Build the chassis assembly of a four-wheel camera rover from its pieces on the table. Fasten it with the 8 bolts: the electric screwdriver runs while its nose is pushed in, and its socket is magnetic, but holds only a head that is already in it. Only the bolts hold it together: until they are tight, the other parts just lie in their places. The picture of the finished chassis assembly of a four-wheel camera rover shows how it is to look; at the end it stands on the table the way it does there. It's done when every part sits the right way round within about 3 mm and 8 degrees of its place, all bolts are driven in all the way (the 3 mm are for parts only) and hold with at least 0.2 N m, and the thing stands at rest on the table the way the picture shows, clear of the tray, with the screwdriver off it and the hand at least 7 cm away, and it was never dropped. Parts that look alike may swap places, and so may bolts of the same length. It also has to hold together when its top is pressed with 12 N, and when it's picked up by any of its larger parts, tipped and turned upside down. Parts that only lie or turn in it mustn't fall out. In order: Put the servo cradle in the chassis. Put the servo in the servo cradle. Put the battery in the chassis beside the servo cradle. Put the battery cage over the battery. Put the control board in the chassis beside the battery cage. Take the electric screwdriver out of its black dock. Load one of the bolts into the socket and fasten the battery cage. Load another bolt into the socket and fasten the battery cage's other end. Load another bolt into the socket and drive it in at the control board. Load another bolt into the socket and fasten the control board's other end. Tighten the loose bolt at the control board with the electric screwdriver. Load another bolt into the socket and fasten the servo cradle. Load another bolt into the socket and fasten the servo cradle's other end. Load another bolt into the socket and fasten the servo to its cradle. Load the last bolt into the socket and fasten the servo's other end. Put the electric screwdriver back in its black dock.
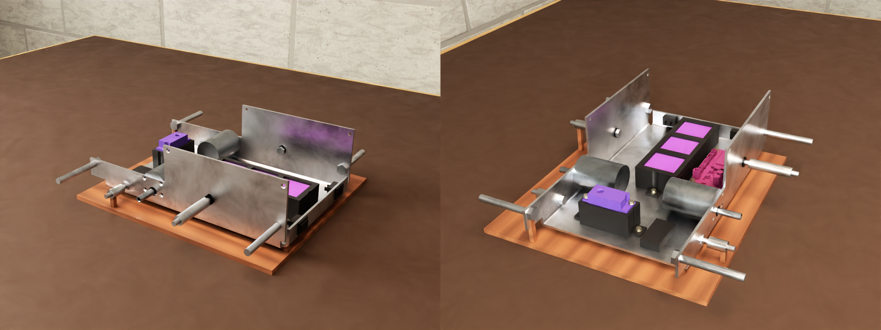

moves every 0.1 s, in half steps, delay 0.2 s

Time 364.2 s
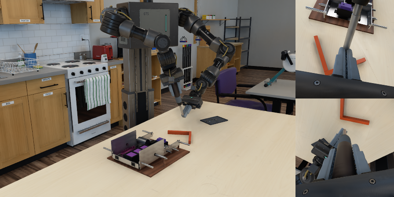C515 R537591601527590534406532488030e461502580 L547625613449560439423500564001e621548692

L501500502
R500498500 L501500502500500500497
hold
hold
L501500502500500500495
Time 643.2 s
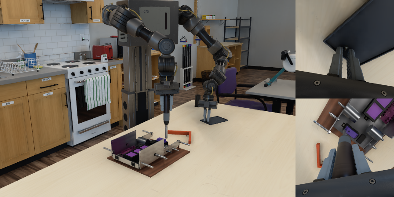C515 R521602567500600500402500483030e472498582 L589651665490597478591500458010e626557730

hold
L501502502500500500490
hold
hold
hold
hold
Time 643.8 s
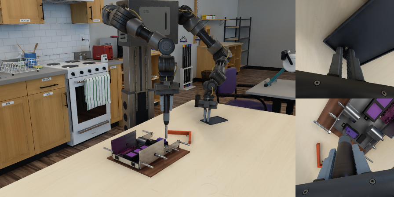C515 R521602567500600500402500483030e472498582 L589651665489597478591501458005e626557730

L502504499
hold
hold
hold
hold
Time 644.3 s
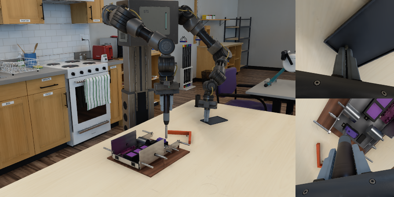C515 R521602567500600500402500483030e472498582 L589651665490597478591500458001e626557730

hold
hold
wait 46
L500496500
L500482500
L498464497499506498500
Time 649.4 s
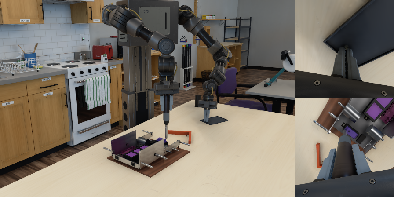C515 R521602567500600500402500483030e472498582 L589652665490597478591500458002e626557730

L495450491496516498500
L488448484495530496500
L482458478491544493500e516478472
L476468472489552493500
L474476469488554491500
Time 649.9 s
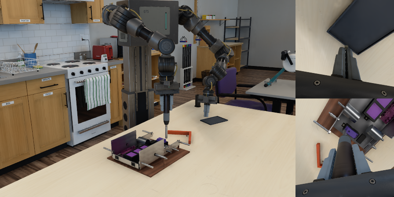C515 R521602567500600500402500483030e472498582 L588642663489597477585497448002e629554729

L474480469488556491500
L475484470487556489500
L476488472485556490500
L476492472484556489500
L476494472484556489500
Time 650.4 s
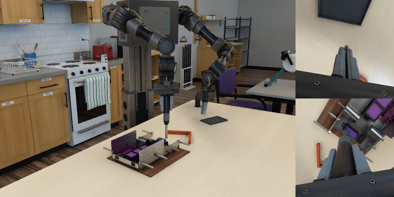C515 R521602567500600500402500483030e472498582 L581636655484595473549483414002e630550721

L475492470483554487500
L474492469481554488500
L475494470481554488500e498488469
L477494469482554485500
L476492468482554485500
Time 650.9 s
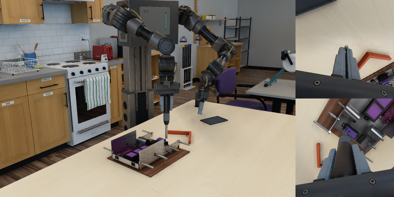C515 R521602567500600500402500483030e472498582 L575634647479592468499467406002e629549714

L474492469480554486500
L474494471479554485500
L473496474478552483500
L473492470478552483500
L473492470478552483500
